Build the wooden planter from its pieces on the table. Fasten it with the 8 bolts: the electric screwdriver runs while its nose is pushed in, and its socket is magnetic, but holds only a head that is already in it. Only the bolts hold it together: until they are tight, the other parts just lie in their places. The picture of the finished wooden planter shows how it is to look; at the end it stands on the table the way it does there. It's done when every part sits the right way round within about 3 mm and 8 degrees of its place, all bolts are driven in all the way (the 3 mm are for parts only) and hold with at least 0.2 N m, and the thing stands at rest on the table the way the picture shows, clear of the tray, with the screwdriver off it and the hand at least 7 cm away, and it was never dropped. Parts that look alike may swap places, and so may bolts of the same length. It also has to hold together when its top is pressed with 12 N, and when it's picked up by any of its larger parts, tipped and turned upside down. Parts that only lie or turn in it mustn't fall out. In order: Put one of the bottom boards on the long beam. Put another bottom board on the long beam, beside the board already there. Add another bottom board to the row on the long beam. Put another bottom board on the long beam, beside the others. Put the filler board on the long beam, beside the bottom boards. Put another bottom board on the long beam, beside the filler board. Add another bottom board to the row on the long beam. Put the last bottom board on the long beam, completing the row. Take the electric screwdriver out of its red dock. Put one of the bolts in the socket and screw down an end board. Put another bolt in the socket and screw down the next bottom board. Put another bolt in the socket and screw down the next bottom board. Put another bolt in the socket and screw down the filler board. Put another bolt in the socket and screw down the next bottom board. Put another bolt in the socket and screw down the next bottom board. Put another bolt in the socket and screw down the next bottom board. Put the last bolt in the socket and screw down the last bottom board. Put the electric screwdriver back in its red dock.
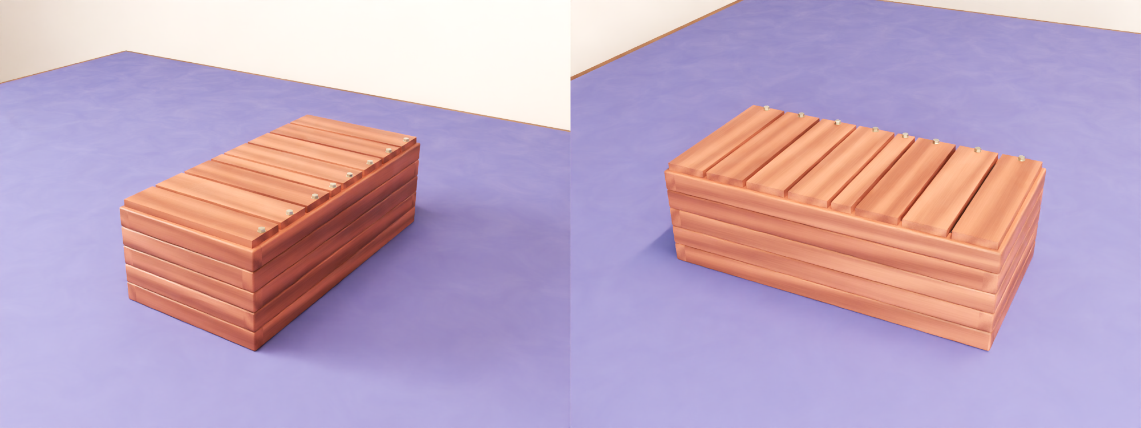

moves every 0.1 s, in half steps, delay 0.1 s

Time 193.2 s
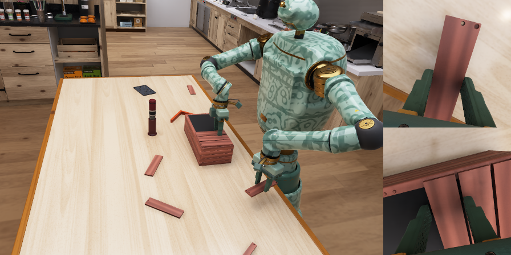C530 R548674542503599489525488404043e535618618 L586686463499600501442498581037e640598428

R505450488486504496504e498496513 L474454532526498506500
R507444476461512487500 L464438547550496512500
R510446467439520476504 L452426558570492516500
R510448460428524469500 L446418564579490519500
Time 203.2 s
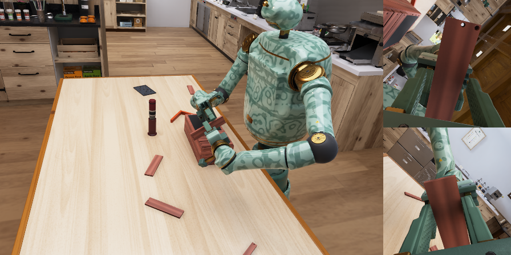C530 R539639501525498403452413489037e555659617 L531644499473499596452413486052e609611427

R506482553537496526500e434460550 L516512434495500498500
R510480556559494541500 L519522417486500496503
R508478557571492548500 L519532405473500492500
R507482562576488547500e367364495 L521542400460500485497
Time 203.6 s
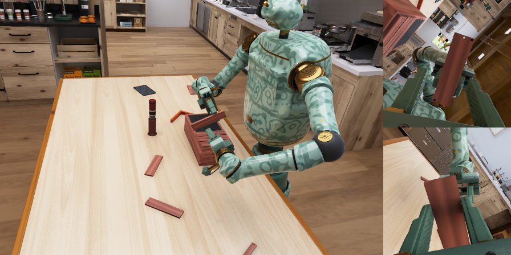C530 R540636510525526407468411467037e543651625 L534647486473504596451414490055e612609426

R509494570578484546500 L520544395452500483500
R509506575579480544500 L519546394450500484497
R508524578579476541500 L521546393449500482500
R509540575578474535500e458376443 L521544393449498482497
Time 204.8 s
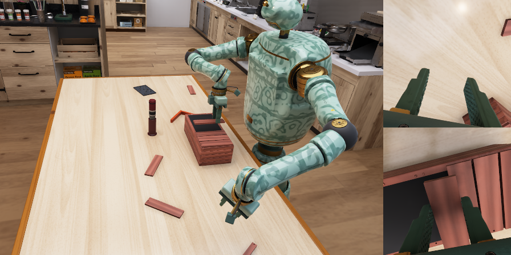C530 R545665550502599488525488404037e515612622 L548674416489591539425467557048e615598423

R502524504 L521536388452498487500
L519532396460498490500
L518526420473498492500
L510516447486500496500
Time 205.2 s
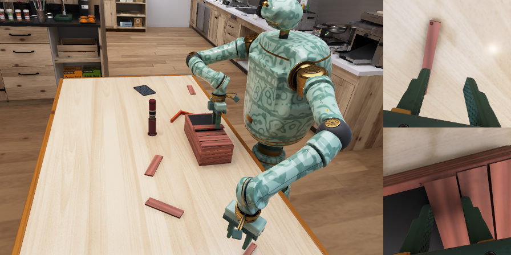C530 R546672552502599488525488404037e516616624 L553683390498600505422495562045e610599424

L503508471
hold
hold
hold
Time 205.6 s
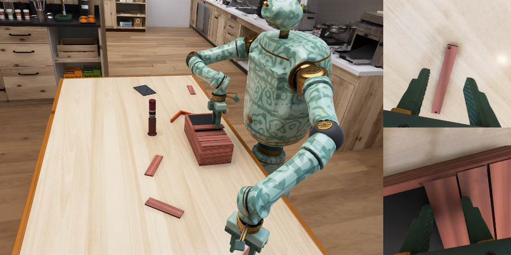C530 R546672552502599488525488404037e516616624 L554684385499600502422498563045e608600425

hold
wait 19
R501500502 L503500501500500500497
R501504502 L508512510
R500508500 L516526521
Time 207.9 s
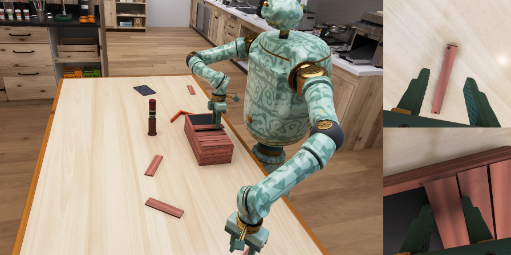C530 R546672552502599488525488404037e516616624 L554684385499600501422499563042e608600424

R500508500 L523538530498500501497
R500506500 L527546533
R500504500 L521544530500500500497
R500504500 L515538519
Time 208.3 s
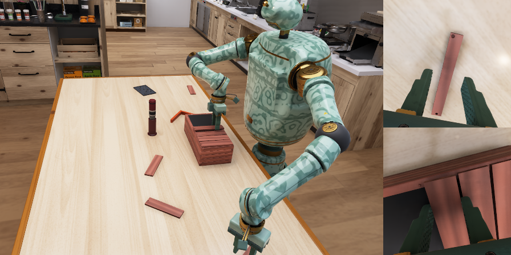C530 R546673552502599488525488404037e517616624 L558692390499600500422499563039e612602424

R500504500 L506530511500500500497
R501504502 L503524505
R501502502 L501512502500500500497
hold
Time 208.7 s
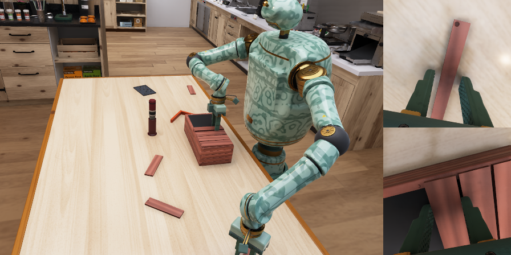C530 R546675552502599488525488404037e517617624 L560699393499600500422499563033e612604425

R500500500
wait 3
R500500500499500498506 L500500500500500500497
hold
R501500502500500500500 L501498502500500500497
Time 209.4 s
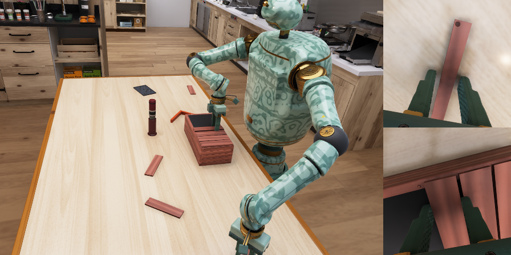C530 R546675552503599488525488404037e517617624 L560700393499600500422499563028e612604425

L501498502500500500497
L502498499500500500497
L502500499500500500497
L501500502500500500497
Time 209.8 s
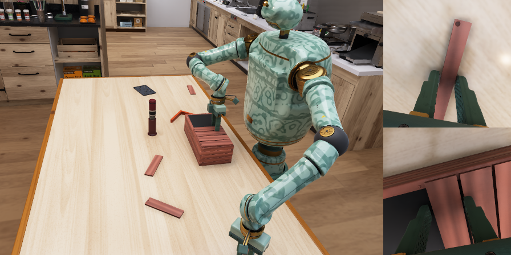C530 R546675552503599488525488404043e517617624 L560699393499600500422499563022e612604425

L501498502500500500497
L500498500500500500497
L500498500500500500497
R500500500
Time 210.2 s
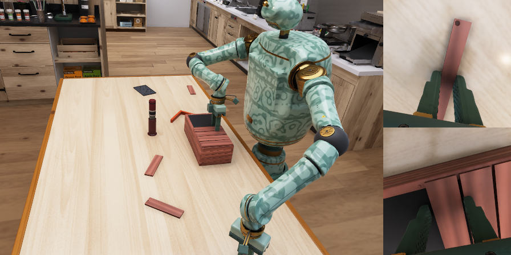C530 R546675552503599488525488404043e517617624 L560699393499600501422499563017e612604425

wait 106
R500498500
R499482498 L499484503
R495462496 L497462506
R484452479488512495500 L489448526504498503500
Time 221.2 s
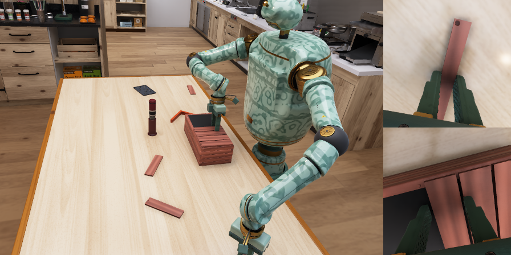C530 R545674552503599488525488404043e517616624 L560698393499600501422499563017e613604424

R468454458472530486503 L479448553509494504500
R459466445459546475500e528554546 L466456580523486504500
R456478440452556467497 L456466599538478507500
R455482438449560457500 L449470607549472507500
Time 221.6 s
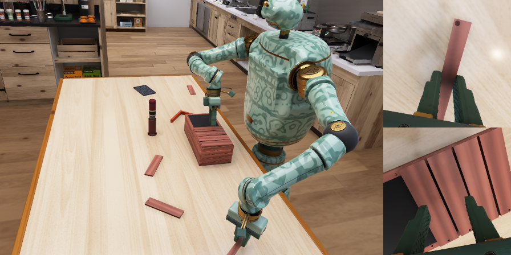C530 R539664542510593465498465406045e521623632 L555688406496599511418490556017e616600423

R456482440449558453500 L452472608553470505500e481504503
R457482442450554445500 L451470611557470503500
R455480443450548441497e568582504 L451468611558470502500
R455480443451544436500 L451468611561472499500
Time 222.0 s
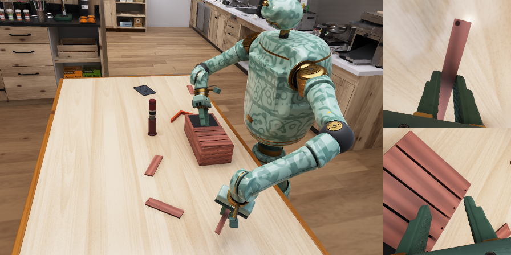C530 R531660531518573434454447429043e530635636 L546682426488590541410473534017e613600424

R454478445453538430500 L450466609561474494500
R455476447455530426500 L449462607560476493500
R455476447456524424500 L452462608561478492500
R455476443460518426500e542540418 L451462606560480490500
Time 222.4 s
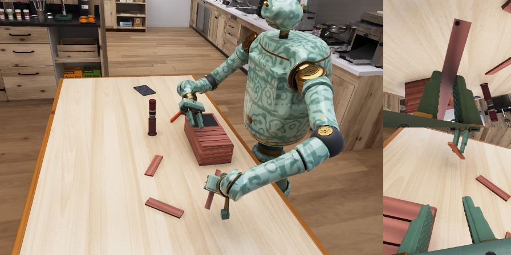C530 R521655519524536410415463463040e542649630 L536675450480567572405468503017e609606425

R456476435464512433500 L454462603561484487500e462538518
R471484438476506456500 L454462600561488487500
R489492447 L454462600561490487500
R501496465 L454462600558492485500
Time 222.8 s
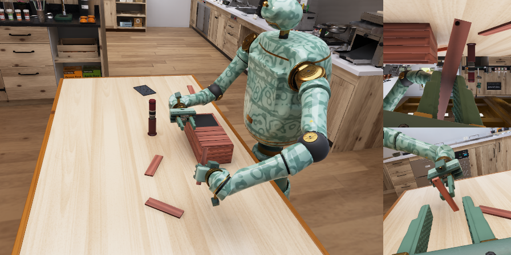C530 R512650507525502403403498475040e547654613 L526667472475533591404481481017e601614429

L457464592550494487500
L464472576534496491500
L475482555516498496500
R502500499 L486490533506500499500
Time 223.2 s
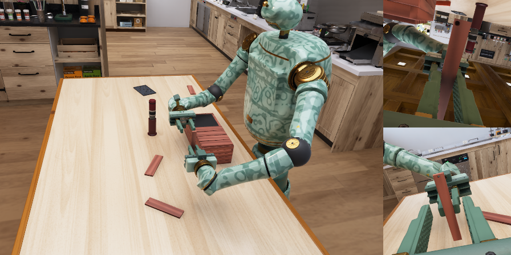C530 R512650502524501403403499476040e546653609 L517660491473503596404499473017e594623436

hold
hold
hold
hold
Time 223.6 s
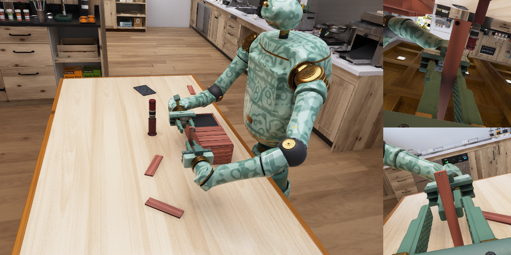C530 R512650502524501403403499476040e546653609 L515659495473500596404500473017e592624437

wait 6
R502498499498500501497
R506498485497500499500
R511498466497500499497
R513496461
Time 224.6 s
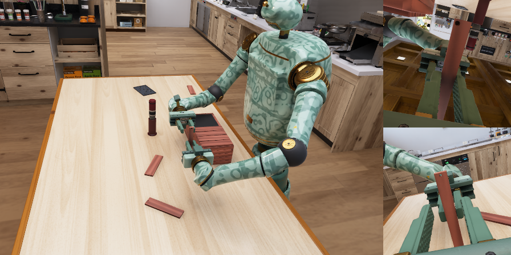C530 R513650501524500403403499476037e547653608 L515659495473500596404500473017e592624437

R511496466500502500497
R506498481
R503500494500500500497
hold
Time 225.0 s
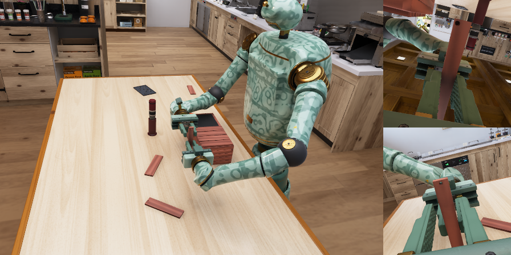C530 R515649494523499403403499477031e547653603 L515659495473500596404500473017e592624437

hold
hold
R500498500500500500497
hold
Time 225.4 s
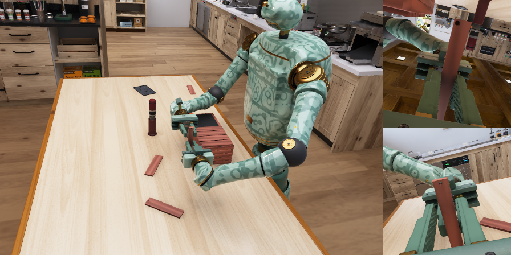C530 R515649494524499403403499476025e547653603 L515659495473500596404500473017e592624437

R501498502500500500497
R501500502
R501500502500502500497
hold
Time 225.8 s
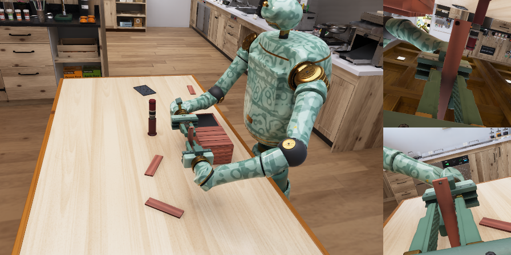C530 R515649494524499403403499476019e547653603 L515659495473500596404500473017e592624437

R500500500500500500497
hold
R500498500500500500497
L501498502
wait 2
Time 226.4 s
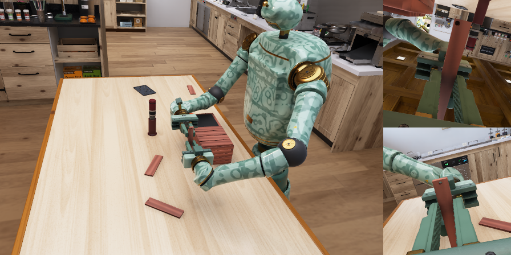C530 R515649494523499403403499477017e547653603 L515659495473500596404500473017e592624437

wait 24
L501500502500500500515
hold
hold
L500498500
L501498497
R504486511 L504500482
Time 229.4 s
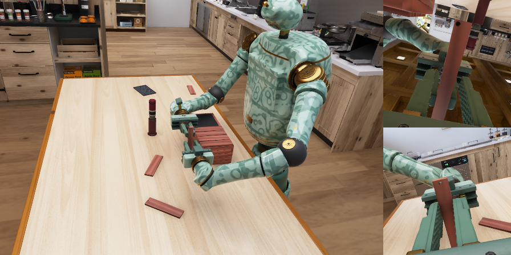C530 R515649494523499403403499477017e547653603 L515659495473500596404500473032e592624437

R508470523502498499500 L507502462500500500504
R518444524512490493500 L503512443489498488500
R531418515527482483500 L495526432471498472510
R538406511542478477500e430442509 L487534430455494456500
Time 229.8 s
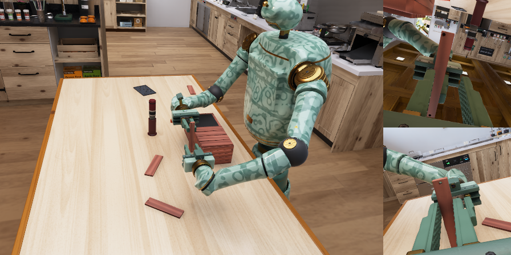C530 R516643497526502403403502474017e545652607 L516660488472504596404502472032e593623436

R540408515554480473500 L482540434446490447516
R547414527563488473500 L482540434440486444500
R550426541568498474500 L481540433438480445506
R547458565572508477500 L481538431436474449500
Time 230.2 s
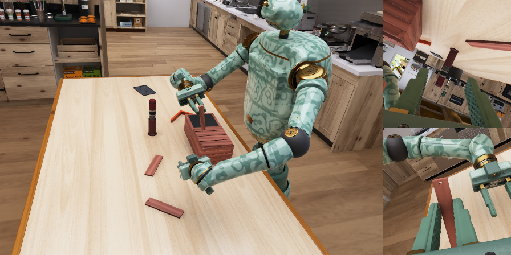C530 R525624501540530413410531469017e529638609 L512668474476547585411524461048e589611433

R540496590573516479500 L482538430435470451506
R523534601572526481500e474460553 L484534429436468458500e452442517
R508560603571534484500 L485532426433464461500
R496576593568542486500 L485528426433462466500
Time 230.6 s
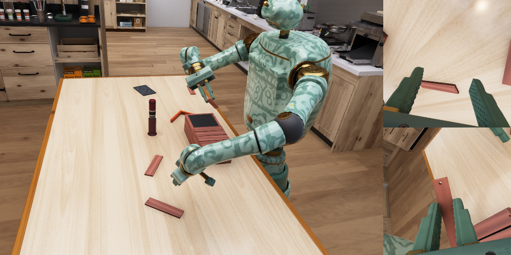C530 R533622517538563433416554502017e520624617 L508677459486586549432528432060e581599435

R491584587566550491500 L483526427435464472500
R487588580562558496500 L485522440451472481500
R485590577558564498500 L487518455469482489500
R485592572551570502500 L493510474484492495500
